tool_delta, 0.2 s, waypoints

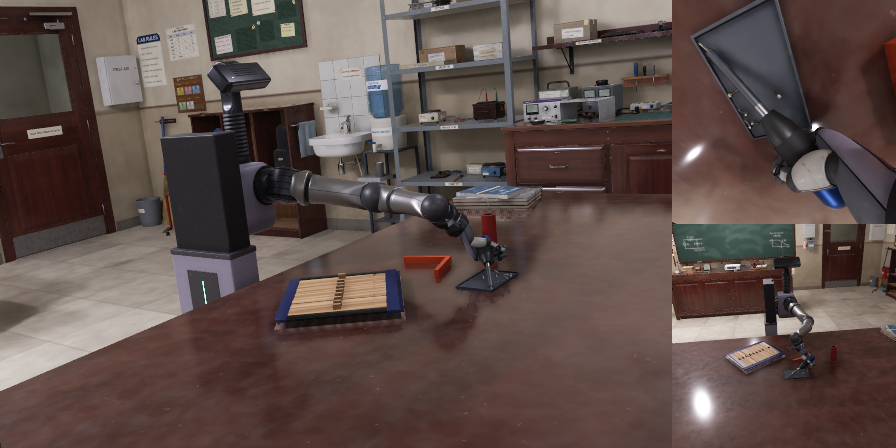R 366 472 1730, 96 15 -22, -9 96 27, 0, tips 13 41 102, 17 49 103, 3 36 103, -10 45 101. Base. Camera 526, -2 20 98, 99 11 0

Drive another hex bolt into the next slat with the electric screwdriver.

R504498507501505501500t499507497i500493498m500499500r500500500 B500500499
